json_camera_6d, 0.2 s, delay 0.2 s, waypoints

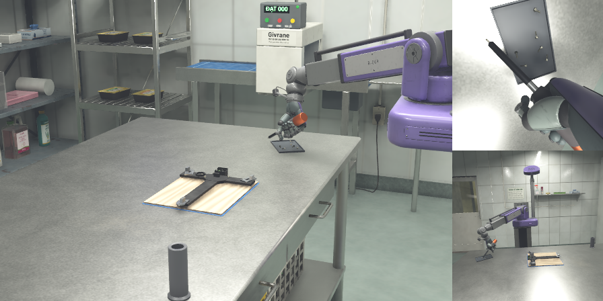R 191 -49 2211, -57 64 -50, 53 76 37, 0, tips 36 66 100, 19 31 73, 6 29 74, -8 25 71, -20 27 71. Base. Camera 652, -1 -96 -28
{"arm": {"position": [0.191, -0.049, 2.211], "rotation": [-0.625, 0.052, 0.779, 0.528, 0.763, 0.373], "gripper": 0.000, "thumb": [0.036, 0.066, 0.100], "index": [0.019, 0.031, 0.073], "middle": [0.006, 0.029, 0.074], "ring": [-0.008, 0.025, 0.071], "little": [-0.020, 0.027, 0.071]}, "base": [0.000, 0.000, 0.000]}

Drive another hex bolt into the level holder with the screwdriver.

{"arm": {"position": [0.125, -0.054, 2.137], "rotation": [-0.513, 0.172, 0.841, 0.577, 0.795, 0.189], "gripper": 0.000, "thumb": [0.034, 0.068, 0.100], "index": [0.020, 0.029, 0.067], "middle": [0.005, 0.030, 0.071], "ring": [-0.008, 0.027, 0.053], "little": [-0.017, 0.026, 0.047]}, "base": [0.000, 0.000, 0.000]}
